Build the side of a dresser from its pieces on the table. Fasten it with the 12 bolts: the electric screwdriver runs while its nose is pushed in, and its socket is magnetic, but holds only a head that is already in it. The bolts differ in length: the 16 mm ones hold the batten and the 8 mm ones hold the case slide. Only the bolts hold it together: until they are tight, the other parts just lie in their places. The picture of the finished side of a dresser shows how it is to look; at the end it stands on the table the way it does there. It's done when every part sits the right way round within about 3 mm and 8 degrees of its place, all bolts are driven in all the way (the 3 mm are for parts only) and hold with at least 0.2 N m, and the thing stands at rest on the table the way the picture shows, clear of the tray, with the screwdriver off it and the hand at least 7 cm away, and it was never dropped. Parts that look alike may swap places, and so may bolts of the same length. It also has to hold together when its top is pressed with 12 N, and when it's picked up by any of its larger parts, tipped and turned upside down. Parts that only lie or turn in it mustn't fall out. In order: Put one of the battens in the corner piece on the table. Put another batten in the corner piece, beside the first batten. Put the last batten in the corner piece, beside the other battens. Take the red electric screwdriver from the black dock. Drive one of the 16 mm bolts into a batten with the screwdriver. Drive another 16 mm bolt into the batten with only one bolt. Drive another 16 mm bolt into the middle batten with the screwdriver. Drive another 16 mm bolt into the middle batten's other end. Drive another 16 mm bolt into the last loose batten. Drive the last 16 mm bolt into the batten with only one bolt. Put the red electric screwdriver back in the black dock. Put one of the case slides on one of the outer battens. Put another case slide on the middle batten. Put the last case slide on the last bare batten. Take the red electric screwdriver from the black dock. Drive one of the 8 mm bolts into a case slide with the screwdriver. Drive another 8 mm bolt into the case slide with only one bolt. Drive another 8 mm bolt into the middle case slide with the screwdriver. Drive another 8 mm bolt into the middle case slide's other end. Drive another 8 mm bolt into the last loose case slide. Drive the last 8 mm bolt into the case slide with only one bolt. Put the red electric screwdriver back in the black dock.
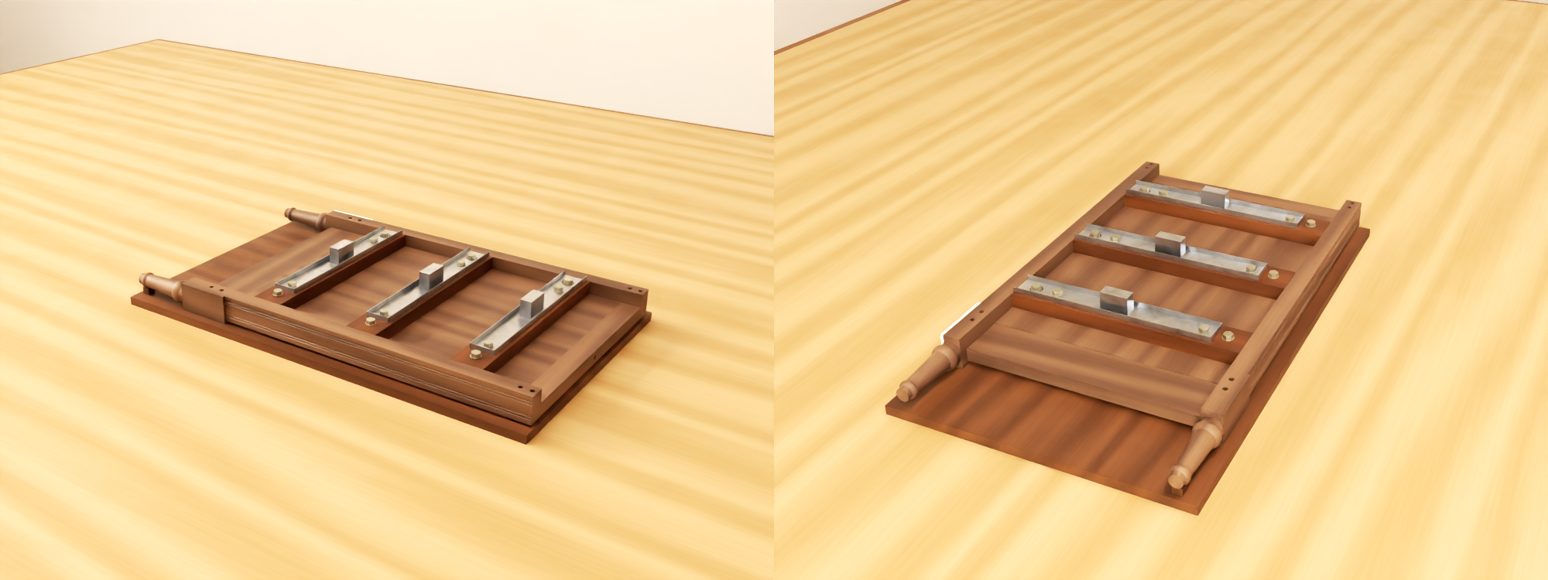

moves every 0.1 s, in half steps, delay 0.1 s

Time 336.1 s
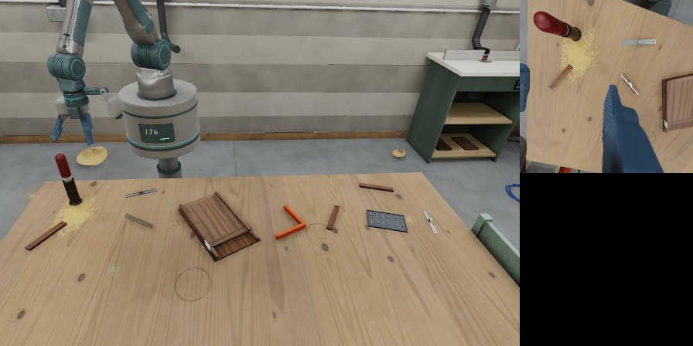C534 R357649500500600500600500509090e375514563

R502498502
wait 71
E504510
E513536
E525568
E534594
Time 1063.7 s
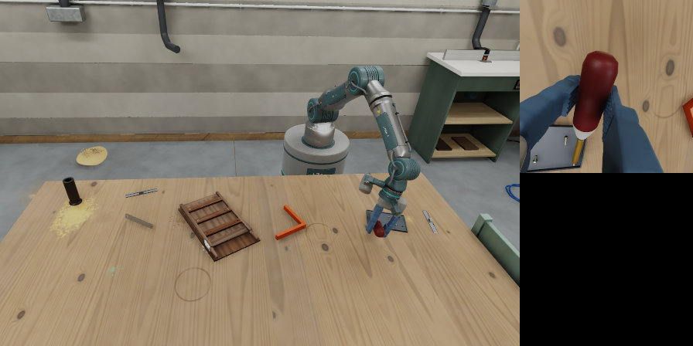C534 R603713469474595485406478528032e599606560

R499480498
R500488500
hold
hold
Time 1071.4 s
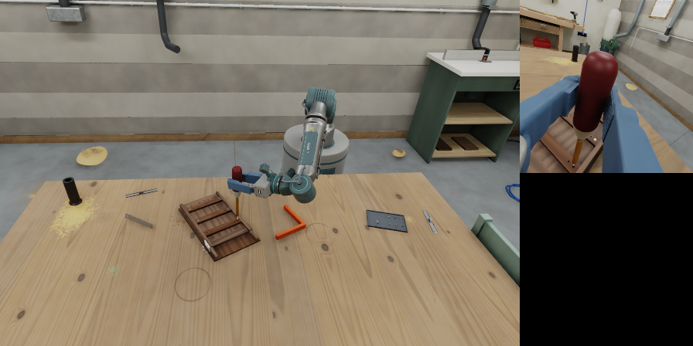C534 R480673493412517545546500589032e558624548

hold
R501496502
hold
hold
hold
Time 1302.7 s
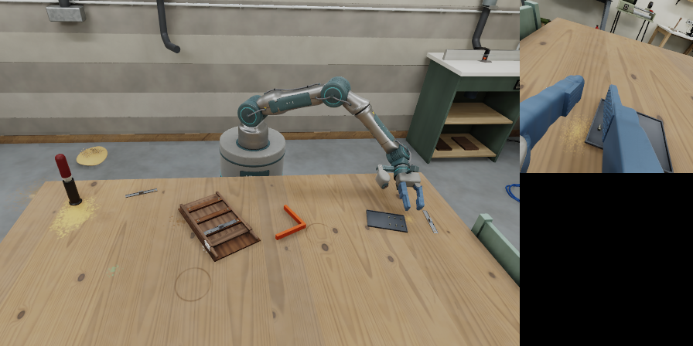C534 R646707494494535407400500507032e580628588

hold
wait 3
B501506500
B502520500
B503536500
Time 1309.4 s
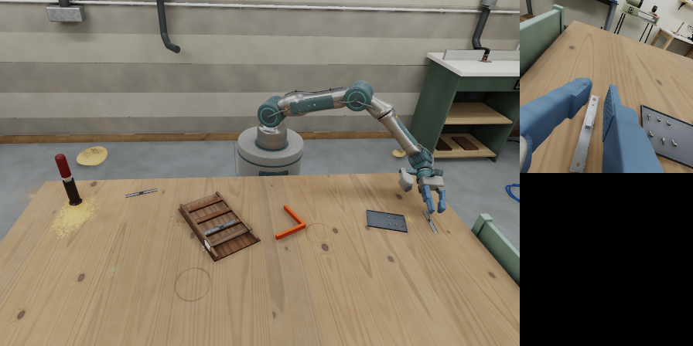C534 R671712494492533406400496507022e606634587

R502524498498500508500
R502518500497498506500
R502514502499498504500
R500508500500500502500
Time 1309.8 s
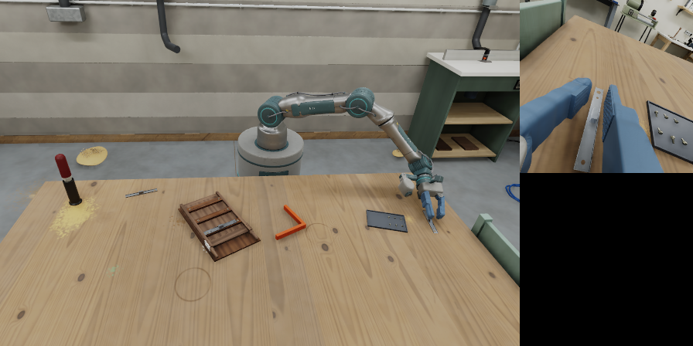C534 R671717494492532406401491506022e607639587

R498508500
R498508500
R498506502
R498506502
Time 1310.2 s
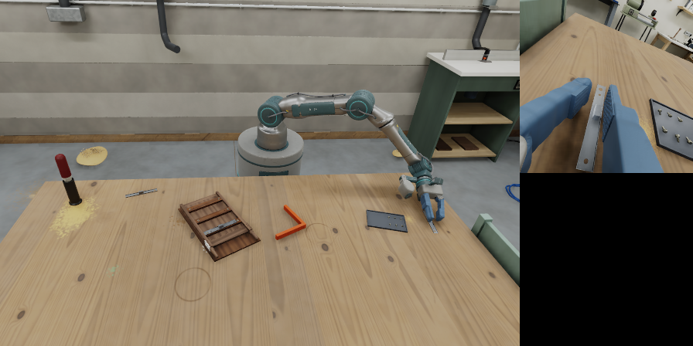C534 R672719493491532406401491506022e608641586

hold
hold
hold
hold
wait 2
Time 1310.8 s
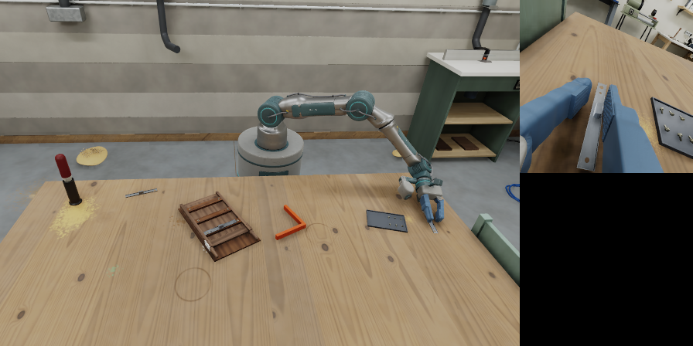C534 R672720493491532406401491506022e608642586

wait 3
R500498502
hold
R500500502
hold
R498500502
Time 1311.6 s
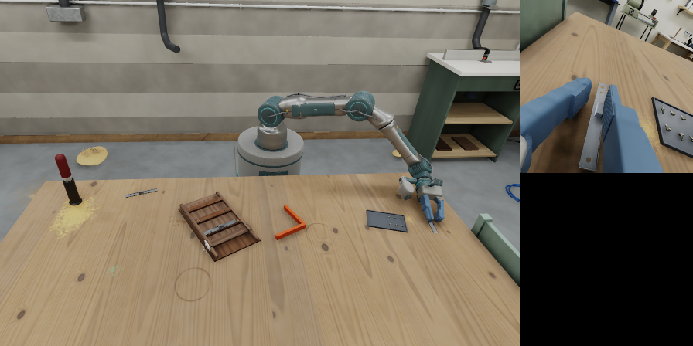C534 R672720493491532406401491506022e608643586

R498500502
R498500502
hold
R498500502
hold
R498496502
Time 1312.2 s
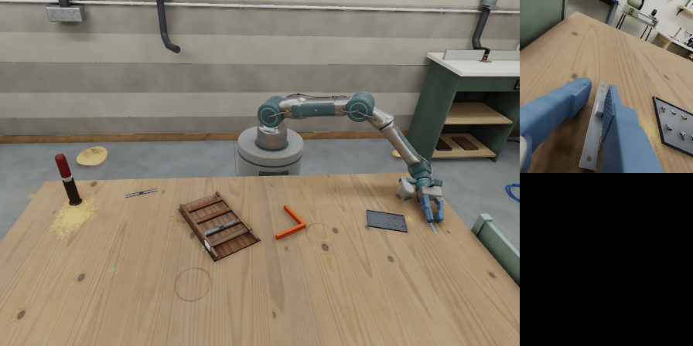C534 R672721493491532406401491506022e609643586

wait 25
R498496502500500500492
hold
R500496502
hold
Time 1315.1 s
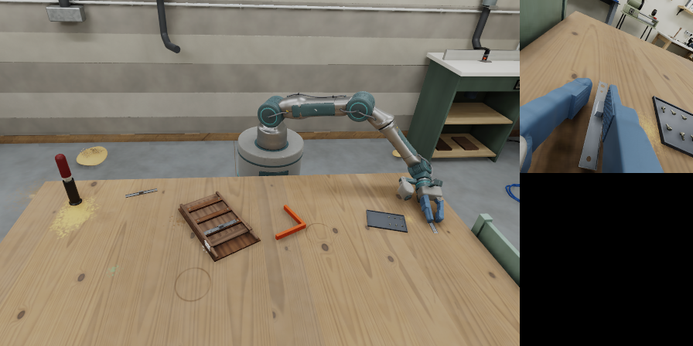C534 R672721493491532406401491506012e608643586

hold
R498496502498500500493
hold
hold
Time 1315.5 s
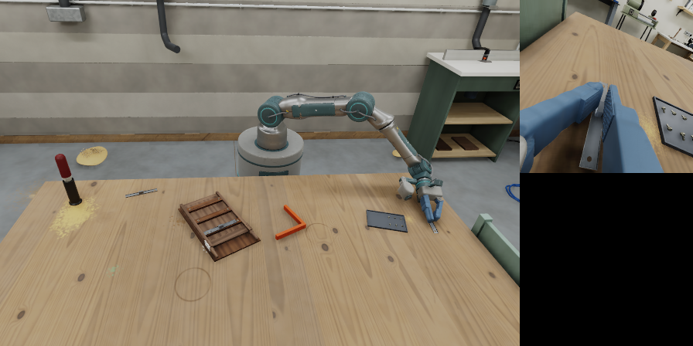C534 R672721493491531405401491506007e609643586

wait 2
R498494502
R498492502
R498486502
R498484502
R498480502
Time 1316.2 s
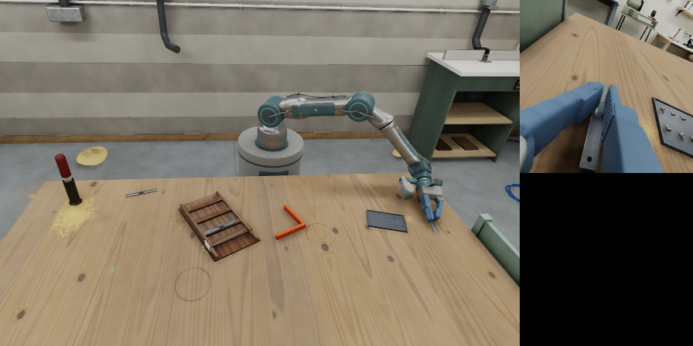C534 R672720493491531405401491506007e608642586

R498480502
R498486502500500500500
R498494502
hold
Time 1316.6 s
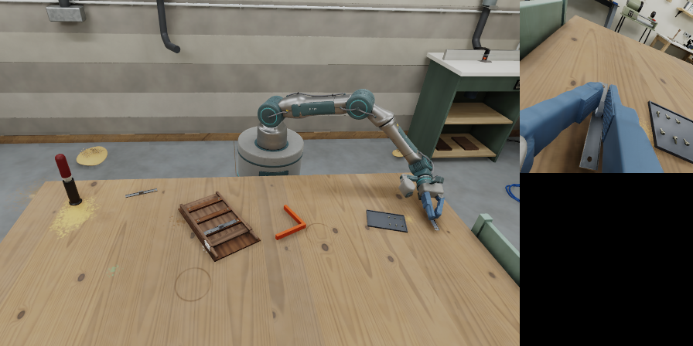C534 R672717493491531405401491506007e608640587

hold
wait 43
R491488502
R483472502
R463460500500504500500
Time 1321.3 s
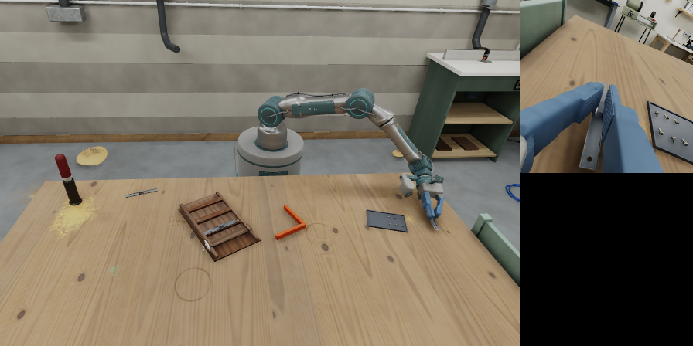C534 R671715494491531405401491506007e607638587

R441458499500510500500
R418464499500514500500
R400468500500516500500
R389472499500516500500
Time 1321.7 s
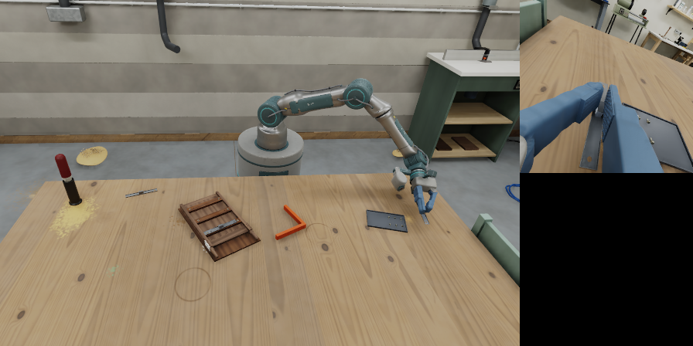C534 R658709493485531406401491513007e603629586

R385474497500516500500
R388478499500516500500
R386484499500516500500
R386488499500516500500
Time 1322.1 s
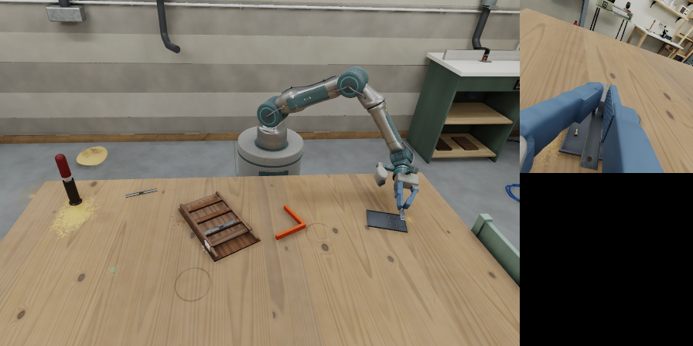C534 R632704493474531409403491524007e593614584

R384488498500516502500
R386488497500516502500
R384488497500516500500
R382490499500514500500
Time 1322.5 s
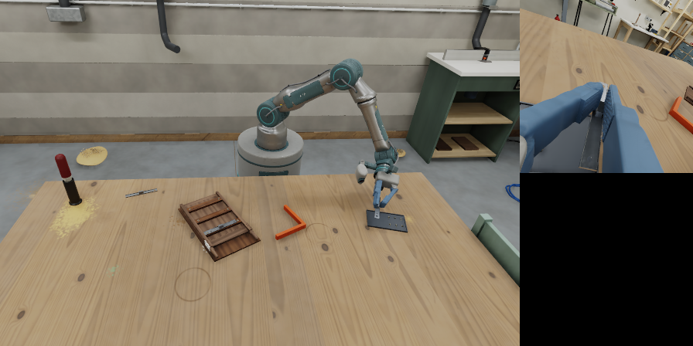C534 R611703492466531411406491533007e586608582

R380492501500514500500
R379492499500514500500
R381494500500514500500
R383494499500514500500
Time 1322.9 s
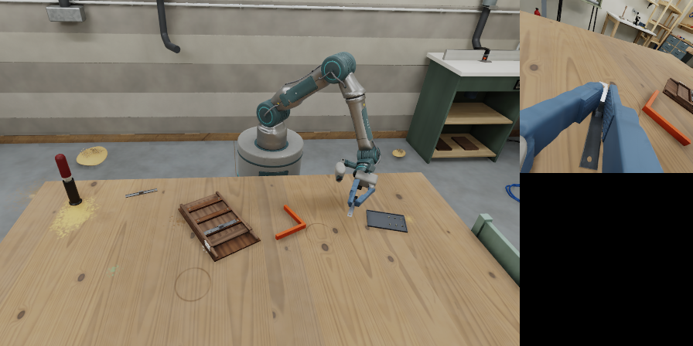C534 R586701491458531415409491541007e577601579

R384494499500514500500
R386494500500514502500
R387496500500514502500
R389496499500514500500
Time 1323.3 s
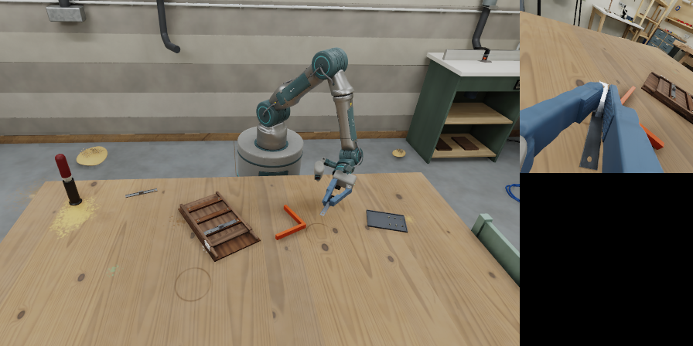C534 R562701491451531419413490549007e567596576

R386498499500514500500
R386500501498514501500
R387500499498514501500
R386500500500514500500
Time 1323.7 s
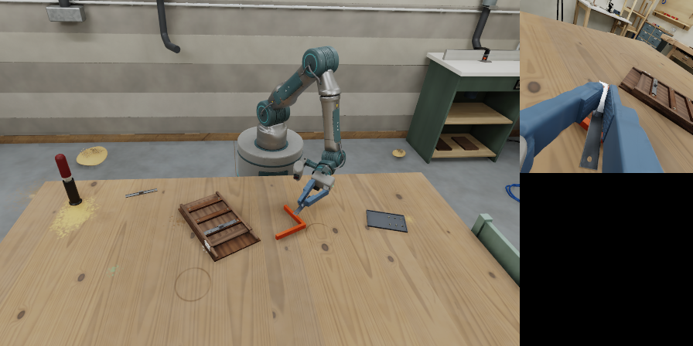C534 R536701490442531425419491558007e555593570

R386500503500512500500
R387500501500512500500
R388502501500514500500
R386504500500514500500
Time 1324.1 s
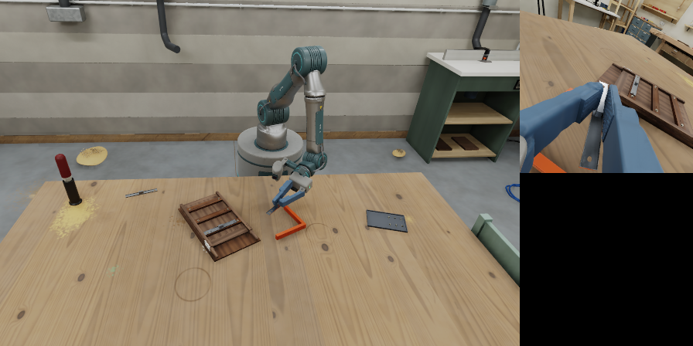C534 R515702490437532429424491564007e546592567

R385504501498514501500
R385506502498514501500
R388508503500514500500
R389508503500516500500
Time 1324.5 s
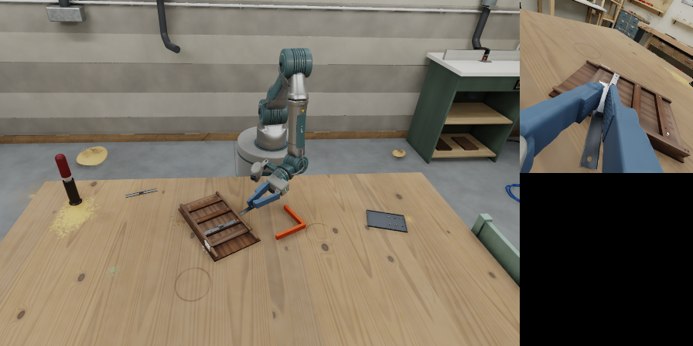C534 R488704490429532437431491572007e530593561

R389506502498516501500
R391508501499516503500
R397510503501516502500
R414514503500514500500
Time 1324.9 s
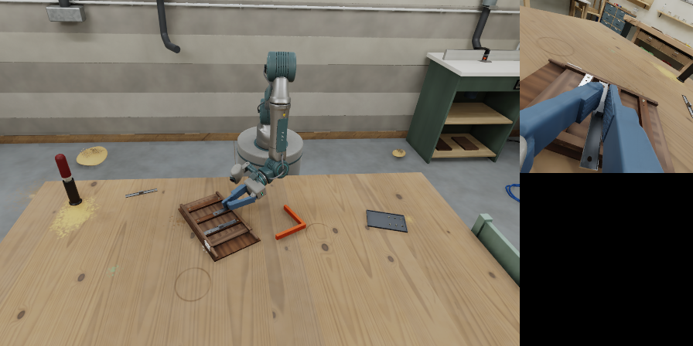C534 R468706490423531444439490579007e520595557

R434514502500512500500
R454514500500508500500
R472514500
R484512500498502501500
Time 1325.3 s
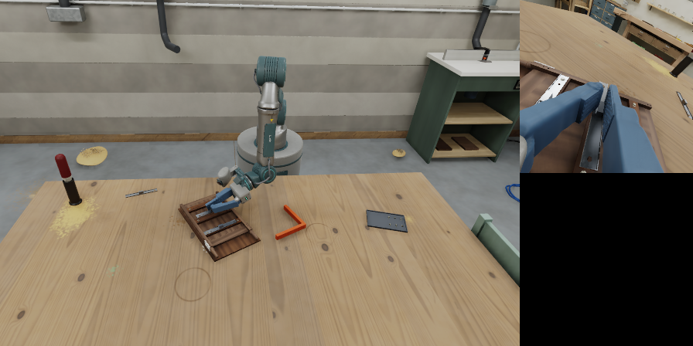C534 R455709490420531450445491583007e511599554

R494506502
hold
hold
hold
hold
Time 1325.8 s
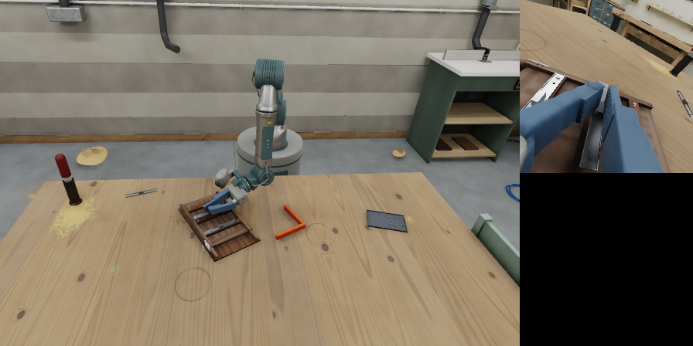C534 R454711490419531450445491583007e510601552

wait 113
R503502500
R506508500
R506510500
R503508500
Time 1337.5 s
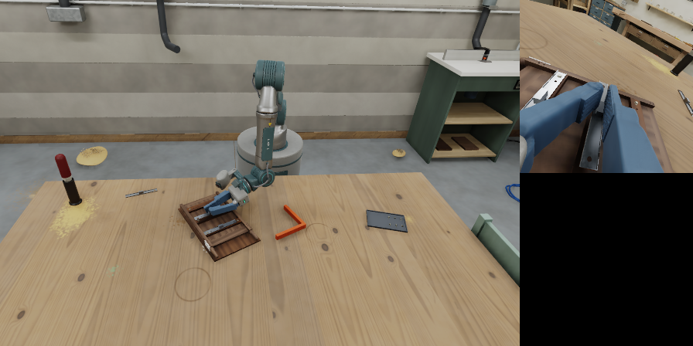C534 R454712490419531450445491583007e510602552

hold
hold
hold
hold
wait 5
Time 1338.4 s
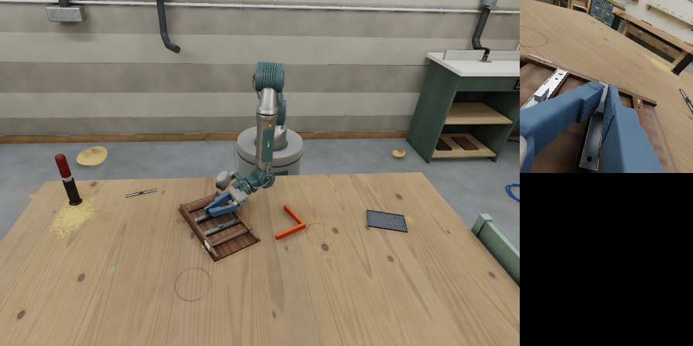C534 R454713490419531450445491583007e510603551

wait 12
R503500503
R503502503
hold
R501500502
R501502502
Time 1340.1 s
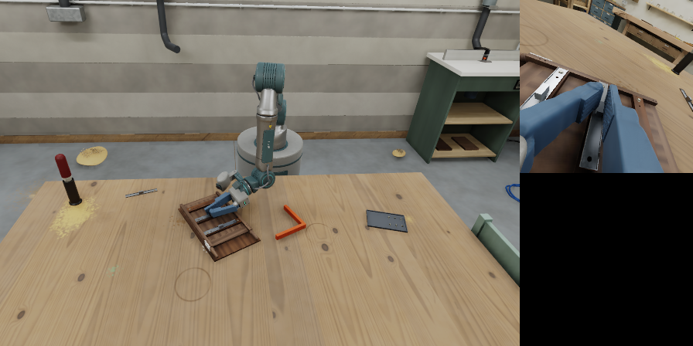C534 R454714490419531450445491583007e510603550

R501502502
hold
hold
hold
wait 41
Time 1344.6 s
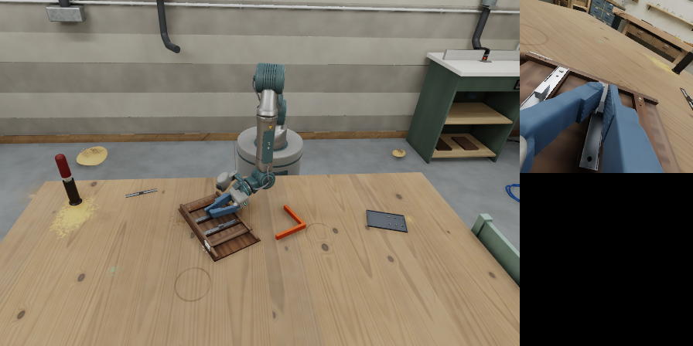C534 R455714490419531450445491583007e510604550

hold
hold
hold
hold
hold
hold
hold
hold
hold
hold
hold
hold
hold
hold
hold
hold
hold
hold
hold
hold
hold
hold
hold
hold
hold
hold
hold
hold
hold
hold
hold
hold
hold
hold
hold
hold
hold
hold
hold
hold
hold
hold
hold
hold
hold
hold
hold
hold
R500498503
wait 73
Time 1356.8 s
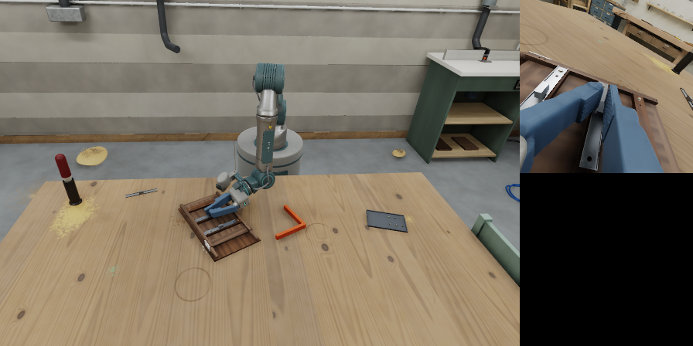C534 R454714490419531450445491583007e510604550

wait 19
R501498502499498498519
hold
R500498503500500500500
R501498501
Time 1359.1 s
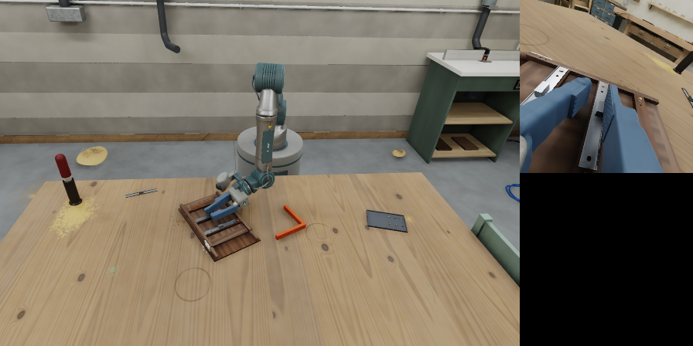C534 R454714490420531449445491583026e510604550

hold
R501496502
R500496503
R498494504
R498492504
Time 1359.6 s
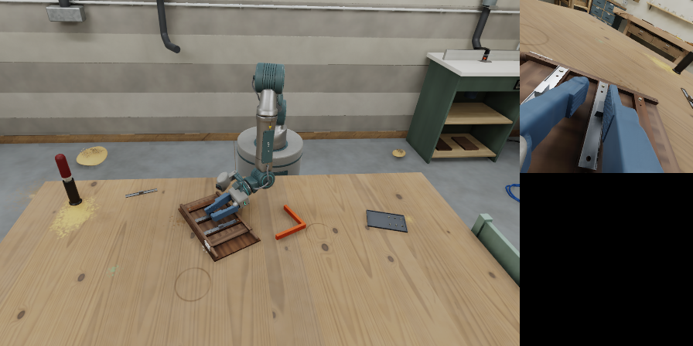C534 R454714490419531450445491583026e510603550

R500490503
R500488503
R500486503
R500486503
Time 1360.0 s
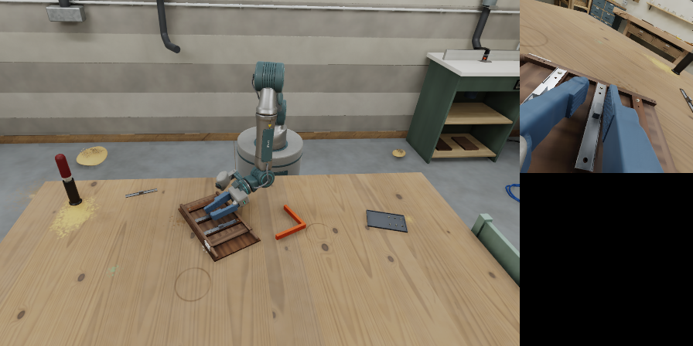C534 R454713490419531450445491583026e510602551

R501490504
hold
R501496502
hold
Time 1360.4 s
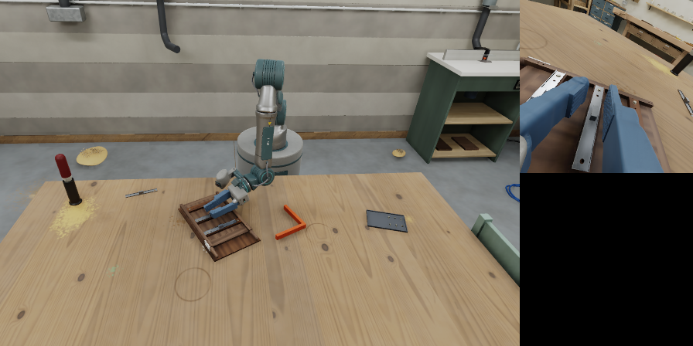C534 R454711491419531450445491583026e510601552

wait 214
R507492505
R517482507499502498500
R535476512497504500506
R553478520496506498500
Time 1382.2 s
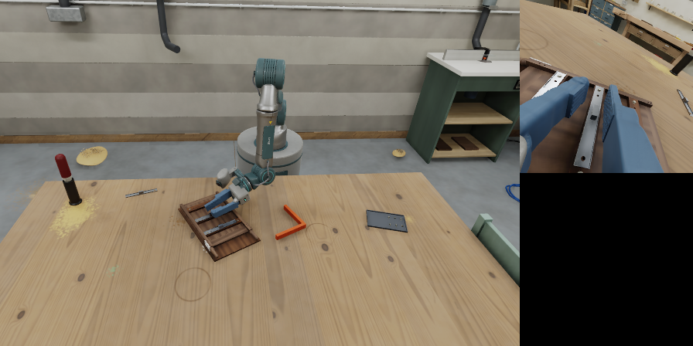C534 R456709491419531450445492583026e513599554

R570484525496506498500
R586486529496508499500
R596492531497510497500
R600496533495510496500
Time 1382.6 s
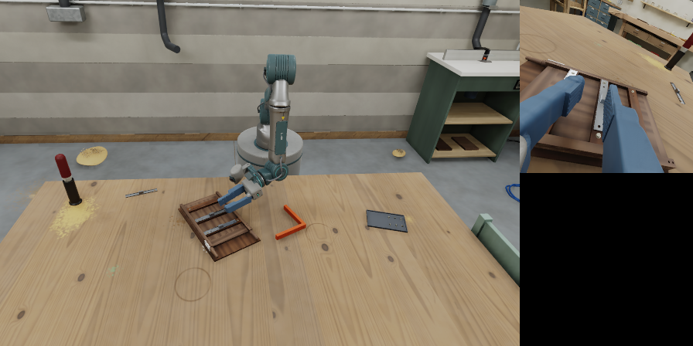C534 R469707496417531453449495586032e522597556

R599498532495508496500
R598498534498508496500
R594498534500508496500
R593498535500508496500
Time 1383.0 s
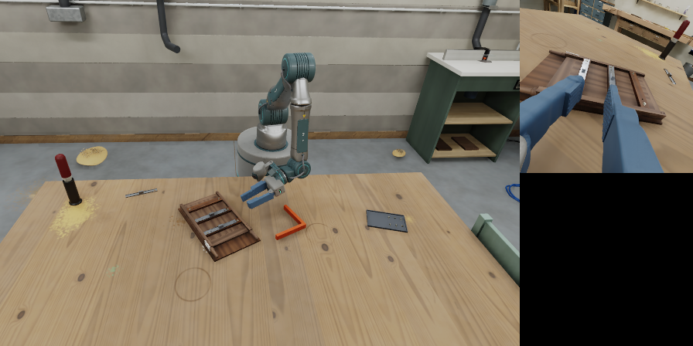C534 R492706503415532458455498589032e541596560

R587498533500508496500
R579498531500508496500
R564498524500506496500
R550500517
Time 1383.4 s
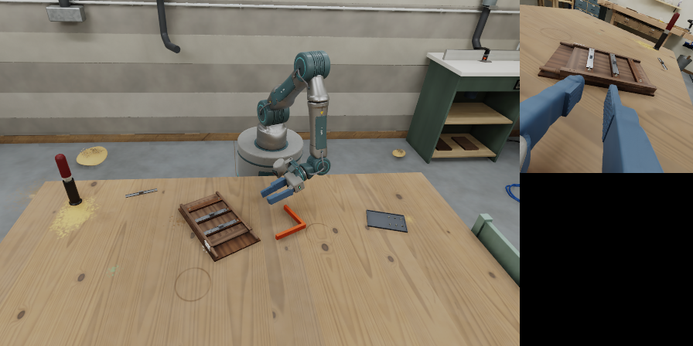C534 R508706509414534461459499591032e550596564

R532500512501502498500
R515500507
hold
hold
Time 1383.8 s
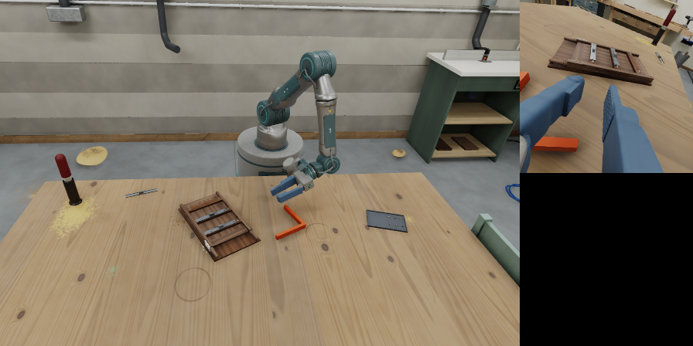C534 R516707512414535463460499592032e554596566

hold
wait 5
B499496500
B497489500
B495481500
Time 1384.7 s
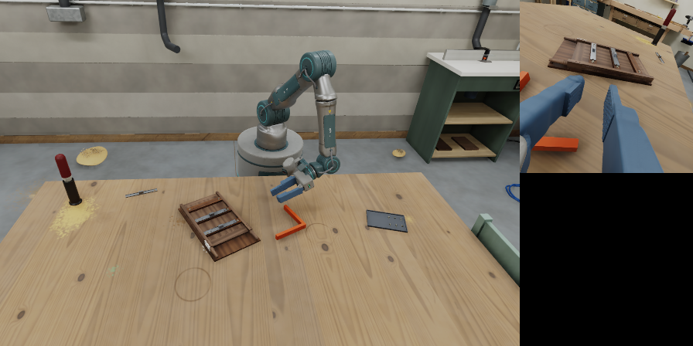C534 R515707512414535463460499592032e552596567

B493473501
B491466501
B490459501
B488453501
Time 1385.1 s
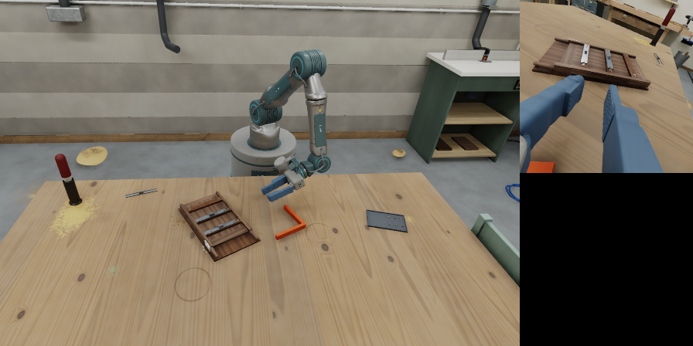C534 R503707514414535463460499592032e538596569

B486448501
B485443501
B484438501
B483434501
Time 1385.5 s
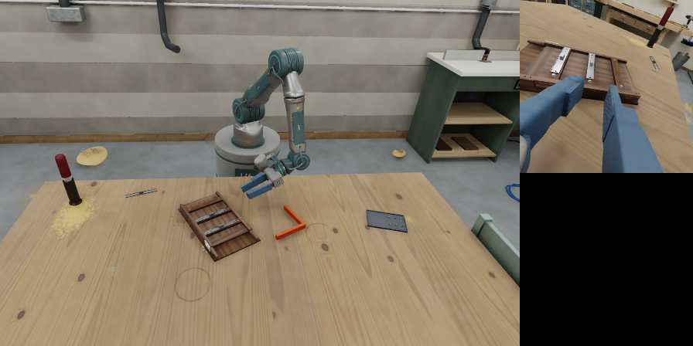C534 R484707517414535463460499592032e521596572

B482431501
B482429501
B482428501
B482428501
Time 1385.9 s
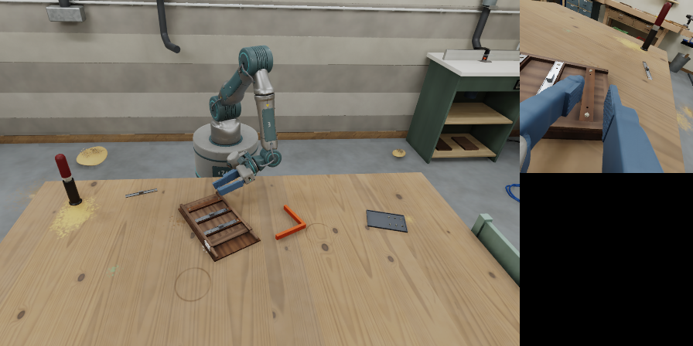C534 R455707521414535462460499591032e493596576

B481429501
B482430501
B482432501
B483435501
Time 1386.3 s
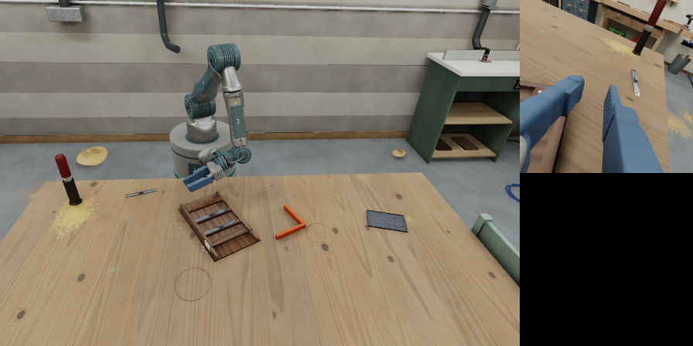C534 R421707526414535462459500591032e455596582

B484439501
B486444501
B487449501
B489455501
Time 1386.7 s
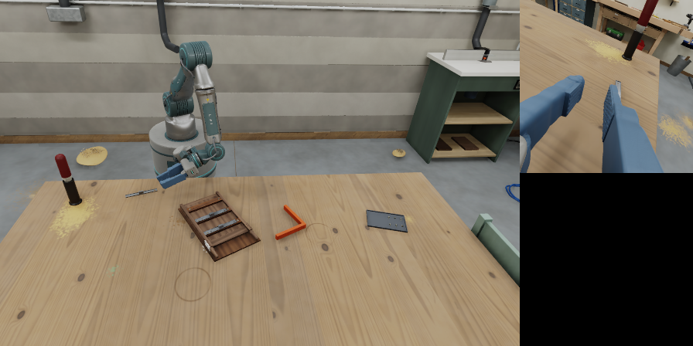C534 R398707529415535462459500591032e436596584

R501496503 B490462501
B492469501
B494476500
B496483500
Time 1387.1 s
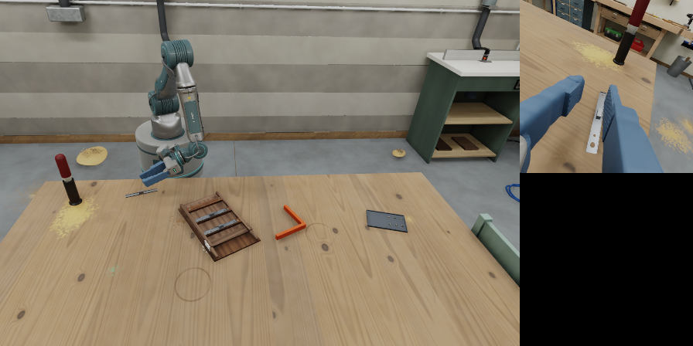C534 R382706531415535462459500591032e419596587

B497491500
hold
hold
hold
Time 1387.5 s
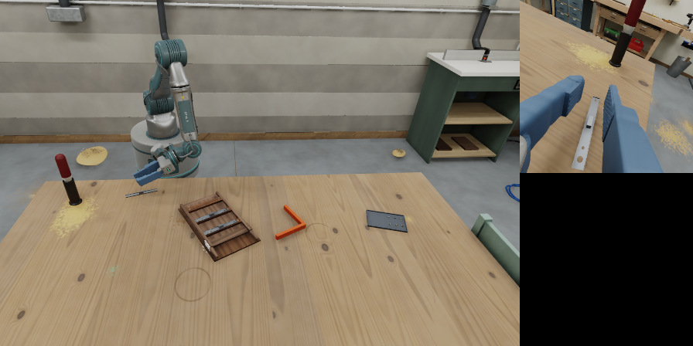C534 R377706532415535462459499591032e414596588

hold
hold
hold
hold
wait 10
